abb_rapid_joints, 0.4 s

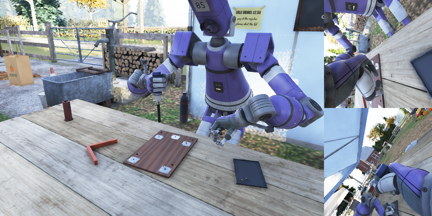R joints 58 40 -24 116 110 -38 44, 473 -21 294, -30 95 7, 95 30 1, 0, tips 35 64 103, 20 38 68, 5 37 68, -9 33 62. L joints 58 49 -23 107 98 -83 -115, 466 163 77, 49 -39 -78, 70 71 9, 5, tips 18 -33 106, 18 -61 107, 7 -43 74, -10 -40 66. Torso joints 353. Base. Camera 1186 430 498, -77 -54 -35, -58 82 0
T_ROB_R: MoveAbsJ [58.2,40.4,-23.9,116.4,110.0,-37.8,43.7], vmax, fine, tool0;
T_ROB_R: g_MoveTo 0.0;
T_ROB_R: Set_thumb [35.2,63.7,102.6];
T_ROB_R: Set_index [20.3,37.7,68.1];
T_ROB_R: Set_middle [5.0,36.6,67.6];
T_ROB_R: Set_ring [-9.3,33.3,62.0];
T_ROB_L: MoveAbsJ [57.6,49.1,-23.2,107.3,97.9,-83.0,-115.5], vmax, fine, tool0;
T_ROB_L: g_MoveTo 4.6;
T_ROB_L: Set_thumb [17.6,-32.9,106.2];
T_ROB_L: Set_index [18.0,-61.4,107.5];
T_ROB_L: Set_middle [6.6,-43.5,74.0];
T_ROB_L: Set_ring [-10.1,-40.2,65.7];
Set_torso [352.8];
Set_base [0.0,0.0,0.0];

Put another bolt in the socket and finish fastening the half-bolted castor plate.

T_ROB_R: MoveAbsJ [58.0,42.9,-22.7,117.3,109.8,-38.1,44.7], vmax, fine, tool0;
T_ROB_R: Set_thumb [34.2,66.7,100.6];
T_ROB_R: Set_index [20.3,44.7,57.1];
T_ROB_R: Set_middle [5.0,43.6,58.6];
T_ROB_R: Set_ring [-10.1,43.4,53.1];
T_ROB_L: MoveAbsJ [64.1,46.1,-30.4,109.9,86.5,-83.7,-78.1], vmax, fine, tool0;
T_ROB_L: g_MoveTo 4.3;
T_ROB_L: Set_thumb [17.1,-32.6,106.6];
T_ROB_L: Set_index [18.0,-61.3,107.9];
T_ROB_L: Set_middle [6.6,-43.8,73.2];
T_ROB_L: Set_ring [-10.1,-40.2,65.8];
